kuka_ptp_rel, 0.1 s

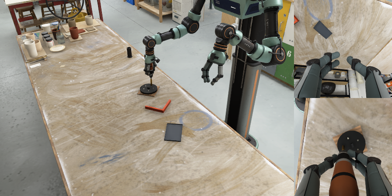R joints 14 8 72 7 -85 -27, 490 -297 131, 0 0 -100, 91 41 0, 22, tips 0 -21 146, 12 18 146, -12 19 146. L joints 11 31 120 26 -107 -67, 501 360 406, 36 10 -93, -18 98 4, 17, tips 0 18 146, 12 -16 146, -12 -16 146. Torso joints 932. Base. Camera 1248 1256 1108, -34 -75 -57, -89 45 -6

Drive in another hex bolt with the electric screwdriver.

R: PTP_REL {A1 0.05, A2 0.04, A3 -0.28, A4 0.05, A5 0.22, A6 -0.05}
R: GRIP(7.3)
L: PTP_REL {A1 0.05, A2 -0.08, A3 -0.06, A4 -0.08, A5 -0.03, A6 -0.07}
L: GRIP(17.1)
